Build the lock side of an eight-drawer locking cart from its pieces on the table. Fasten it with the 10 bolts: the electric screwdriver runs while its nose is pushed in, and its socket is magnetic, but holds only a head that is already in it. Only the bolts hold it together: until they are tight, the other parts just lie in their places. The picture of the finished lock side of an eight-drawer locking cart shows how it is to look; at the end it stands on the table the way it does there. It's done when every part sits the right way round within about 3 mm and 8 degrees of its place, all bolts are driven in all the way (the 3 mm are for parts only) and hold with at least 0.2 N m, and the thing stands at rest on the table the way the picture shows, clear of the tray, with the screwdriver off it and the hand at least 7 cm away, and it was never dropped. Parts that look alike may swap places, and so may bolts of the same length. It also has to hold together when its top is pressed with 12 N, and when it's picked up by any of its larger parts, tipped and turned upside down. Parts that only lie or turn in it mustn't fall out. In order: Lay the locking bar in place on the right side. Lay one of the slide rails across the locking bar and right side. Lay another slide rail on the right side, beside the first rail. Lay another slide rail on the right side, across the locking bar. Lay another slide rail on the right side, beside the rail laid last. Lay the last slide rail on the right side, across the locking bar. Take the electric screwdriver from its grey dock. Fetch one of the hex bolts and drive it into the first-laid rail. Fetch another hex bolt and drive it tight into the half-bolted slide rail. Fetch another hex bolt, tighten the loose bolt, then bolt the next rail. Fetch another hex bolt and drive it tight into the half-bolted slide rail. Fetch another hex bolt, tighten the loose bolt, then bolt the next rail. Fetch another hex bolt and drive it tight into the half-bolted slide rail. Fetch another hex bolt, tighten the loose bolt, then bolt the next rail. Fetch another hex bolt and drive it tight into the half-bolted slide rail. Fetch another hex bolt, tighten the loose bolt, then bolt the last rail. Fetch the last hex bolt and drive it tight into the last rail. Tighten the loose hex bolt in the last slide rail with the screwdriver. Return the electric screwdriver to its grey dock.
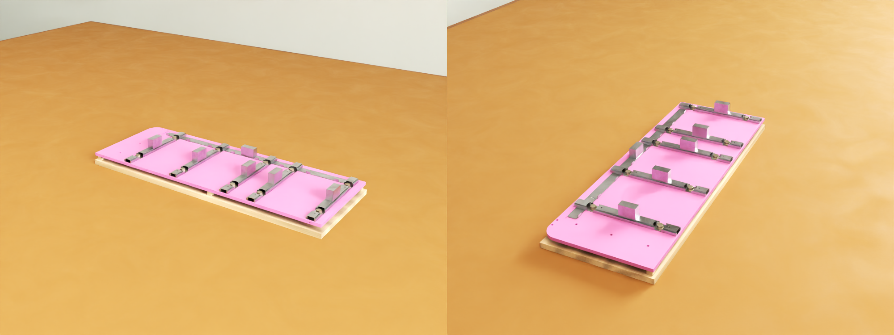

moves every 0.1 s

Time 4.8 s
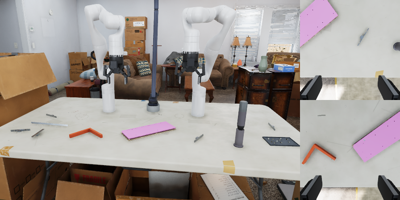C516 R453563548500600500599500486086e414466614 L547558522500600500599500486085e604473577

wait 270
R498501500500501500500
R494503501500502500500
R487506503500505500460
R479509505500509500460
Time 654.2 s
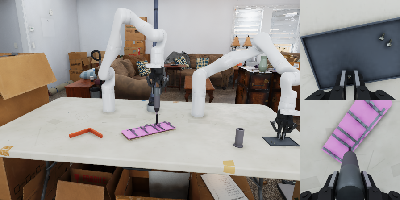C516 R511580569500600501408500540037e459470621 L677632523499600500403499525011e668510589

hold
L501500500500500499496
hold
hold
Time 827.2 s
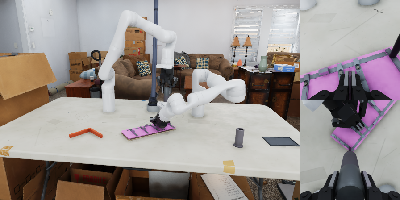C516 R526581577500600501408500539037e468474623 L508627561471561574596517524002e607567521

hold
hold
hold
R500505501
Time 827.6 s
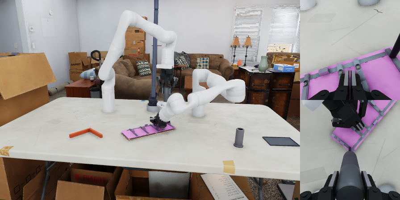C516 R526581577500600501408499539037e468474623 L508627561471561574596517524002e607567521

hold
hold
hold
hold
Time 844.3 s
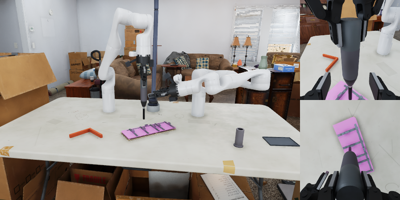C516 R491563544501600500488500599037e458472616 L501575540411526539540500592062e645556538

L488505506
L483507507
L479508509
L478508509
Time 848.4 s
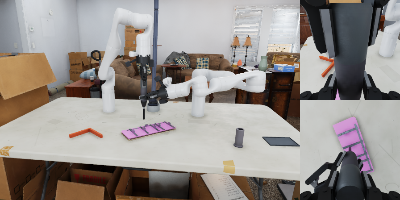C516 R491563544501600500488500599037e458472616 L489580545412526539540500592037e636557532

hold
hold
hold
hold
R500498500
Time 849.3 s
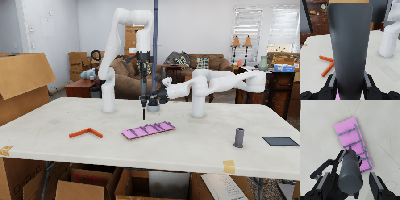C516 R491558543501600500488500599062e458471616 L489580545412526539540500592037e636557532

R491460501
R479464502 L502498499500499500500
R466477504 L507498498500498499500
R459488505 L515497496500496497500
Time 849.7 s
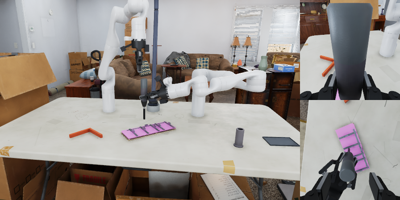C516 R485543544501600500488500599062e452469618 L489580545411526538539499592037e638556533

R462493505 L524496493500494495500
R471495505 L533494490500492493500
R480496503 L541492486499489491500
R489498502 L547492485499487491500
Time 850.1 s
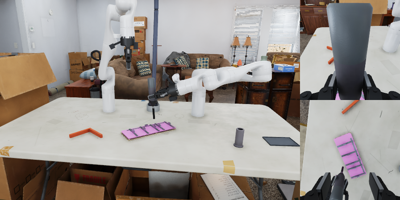C516 R471540546501600500488500599062e445466622 L500578541410534529530497595037e649543543

R495500501 L551492484499485491500
L553493485499484492500
L552493486499484493500
L552494485499484495500
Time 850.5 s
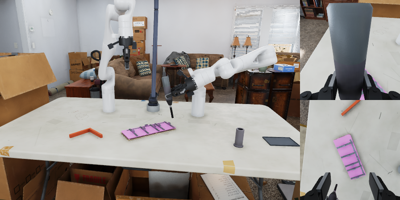C516 R469540547501600500488500599062e445465623 L524575534412546506504496600037e664525566

L553493485499484496500e526481558
R500500500 L553493484499483497500
L552495483498483497500
L552495483498483499500
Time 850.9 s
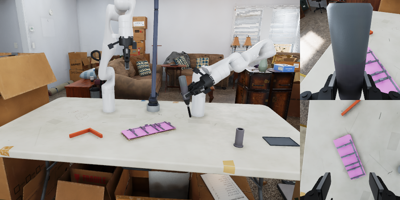C516 R469540547501600500488500599062e445465623 L546573527415551483480498598037e673518590

L554494483497483500500
L555494483497483501500
L554495482497482502500
L553496482497483504500
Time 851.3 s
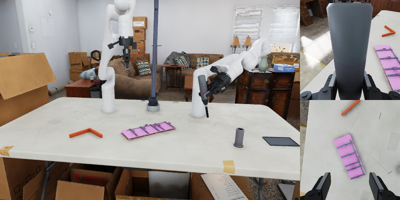C516 R469540547501600500488500599062e445465623 L566571520421549464459502591037e679518612

L552497484496483505500
L554496484495483505500
L554495484495484506500
L554496483495485508500
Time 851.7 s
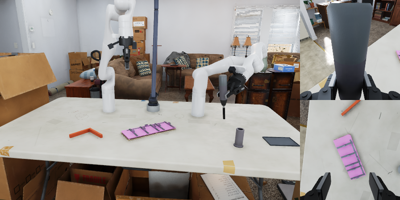C516 R469540547501600500488500599062e445465623 L591569512430540440436503577037e683526629

L551498485495486508500
L544502488495488507500
L533507491496491506500
L522511493497494504500
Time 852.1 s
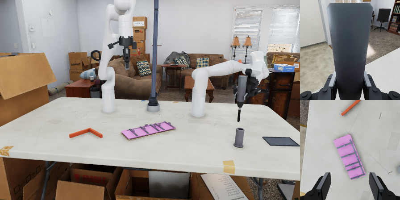C516 R469540547501600500488500599062e445465623 L608570508437529428425500566037e687541639

L510512497499497502500
L502509500
hold
hold
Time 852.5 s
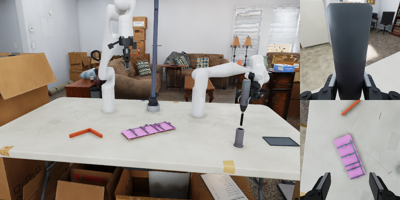C516 R469540547501600500488500599062e445465623 L612575506440526425422499562037e688546640

hold
hold
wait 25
L500501500
L499505500499500500500
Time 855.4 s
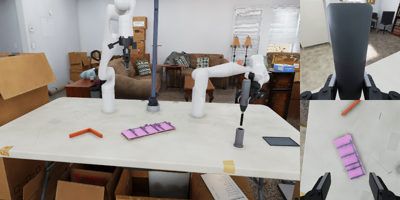C516 R469540547501600500488500599062e445465623 L612575506440527425422499563037e688546640

L499512500
L498521500
L499528500
L499534500
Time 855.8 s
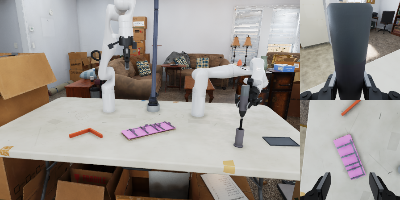C516 R469540547501600500488500599062e445465623 L612583506440526425422500563037e689553639

L499534500
L499530501
L500524501
L501518501
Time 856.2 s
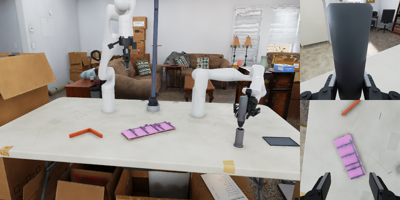C516 R469540547501600500488500599062e445465623 L612596506440526425422500563037e690564639

L501513500
L500510500
L500507499
L500503500
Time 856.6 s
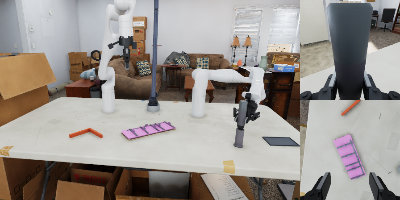C516 R469540547501600500488500599062e445465623 L612601506440526425422500562037e690568639

hold
hold
hold
L499500500500500500525
L499501499
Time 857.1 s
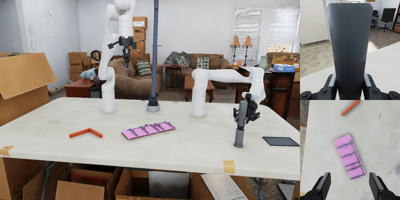C516 R469540547501600500488500599062e445465623 L612601506440526425422500562039e690568639

hold
hold
hold
L502499503
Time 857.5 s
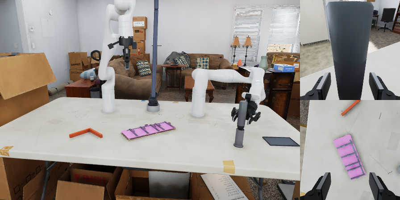C516 R469540547501600500488500599062e445465623 L612601506440526425422500563062e690568638

L504497506
L509494511
L515491517
L519489522
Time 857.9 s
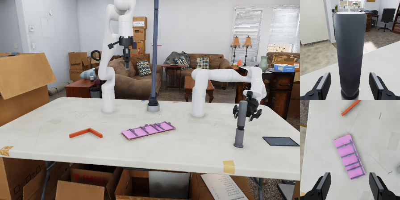C516 R469540547501600500488500599062e445465623 L617598512440526424422500562062e689567645

L519488523
L515489519
L511492513
L505496507
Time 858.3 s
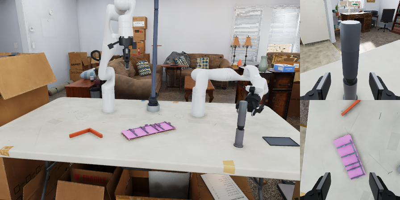C516 R469540547501600500488500599062e445465623 L622594519440526425422500562062e686566656

hold
hold
L500500500
hold
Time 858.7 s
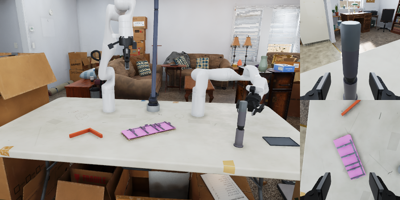C516 R469540547501600500488500599062e445465623 L622594519440526425422500562062e686566656

hold
hold
hold
hold
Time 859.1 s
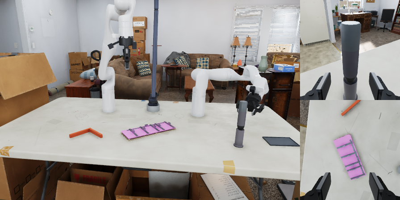C516 R469540547501600500488500599062e445465623 L623594519440526425422500562062e686566656

done
